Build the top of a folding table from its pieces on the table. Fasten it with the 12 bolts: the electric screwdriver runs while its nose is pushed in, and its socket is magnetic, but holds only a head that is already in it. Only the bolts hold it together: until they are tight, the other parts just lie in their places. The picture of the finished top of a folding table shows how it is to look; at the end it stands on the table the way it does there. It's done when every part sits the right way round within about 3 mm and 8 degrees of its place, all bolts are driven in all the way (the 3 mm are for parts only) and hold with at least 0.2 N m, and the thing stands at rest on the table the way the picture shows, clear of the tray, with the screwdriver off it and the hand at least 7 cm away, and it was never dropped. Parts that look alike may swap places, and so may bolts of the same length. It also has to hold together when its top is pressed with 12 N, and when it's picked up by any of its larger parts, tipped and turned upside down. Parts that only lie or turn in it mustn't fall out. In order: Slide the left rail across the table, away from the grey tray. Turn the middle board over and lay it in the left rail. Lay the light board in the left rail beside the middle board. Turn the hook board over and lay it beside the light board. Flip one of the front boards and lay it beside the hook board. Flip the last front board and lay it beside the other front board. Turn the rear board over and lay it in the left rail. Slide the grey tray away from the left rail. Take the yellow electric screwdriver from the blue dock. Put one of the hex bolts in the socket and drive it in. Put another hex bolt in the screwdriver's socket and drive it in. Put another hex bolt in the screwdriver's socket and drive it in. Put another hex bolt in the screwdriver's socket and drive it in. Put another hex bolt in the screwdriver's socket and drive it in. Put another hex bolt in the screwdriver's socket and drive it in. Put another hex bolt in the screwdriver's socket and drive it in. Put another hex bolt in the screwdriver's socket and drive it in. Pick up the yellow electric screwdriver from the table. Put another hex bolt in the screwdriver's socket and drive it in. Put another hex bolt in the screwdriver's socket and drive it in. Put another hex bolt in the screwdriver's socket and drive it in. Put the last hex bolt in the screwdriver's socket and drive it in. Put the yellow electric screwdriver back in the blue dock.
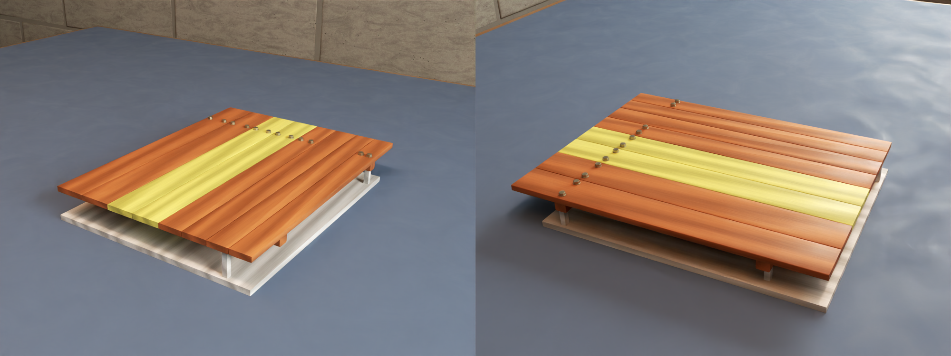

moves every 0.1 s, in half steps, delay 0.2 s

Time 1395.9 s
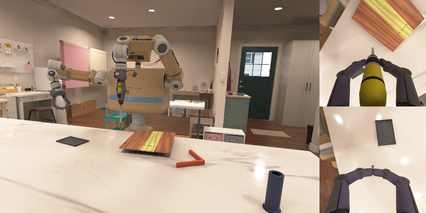C510 R348561553538589473445497416000t500493629i500507630e320506622 L445532504501600500552499414025t500521646i500479646e498459535

R528504504489500483500
R536506497489498483500
R541506491489496483500
R547508484489494483500e502514502
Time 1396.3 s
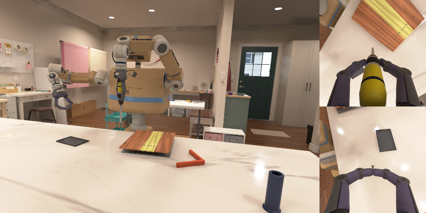C510 R352561554548580465443497418000t500493629i500507630e321512630 L445532504501600500552499414025t500521646i500479646e498459535

R551510480489492483500
R554510476489492483500
R556512476489494485500
R562514471489494485500 Lt500477490
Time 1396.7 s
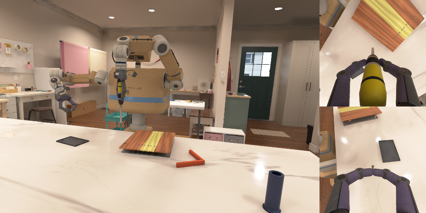C510 R362564550559571461447498415000t500494629i500507630e322515631 L445532504501600500552499414025t500521646i500479646e498459535

R566514467489494483500
R570514465489494483500
R570514465489494483500e492490442
R569514463489496483500 Le494500504
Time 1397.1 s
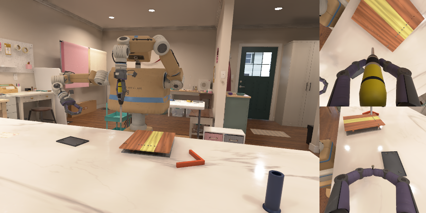C510 R375567544569561460451498413000t500494629i500507630e320512625 L445532504501600500552499414025t500521646i500479646e498459535

R571512463489498483500e497512432
R573510460489498485500 Le496496498
R571514463491500485500e507530429
R575510458491500485500
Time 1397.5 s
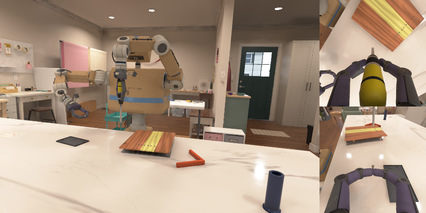C510 R390570535577549459454497411000t500494629i500506630e319509611 L445531504501600499552499414025t500521646i500479646e498459536

R573516462491502485500
R573510460491504485500
R570510465491506485500
R570510467491506485500
